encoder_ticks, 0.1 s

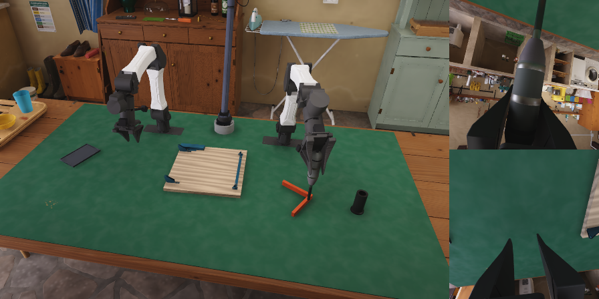R joints -5 -2 106 62 89 -5, 340 -325 122, 26 0 -97, 0 100 0, 40. L joints -10 20 67 32 92 1, 595 396 262, 85 18 -50, -20 98 1, 35. Camera 1441 267 916, -80 -15 -58, -18 98 0
1991,2021,3253,2749,3060,1989,40,1940,2280,2814,2416,3096,2057,35

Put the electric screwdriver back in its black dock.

1991,2021,3253,2749,3060,1989,40,1884,2274,2814,2424,3091,2055,25
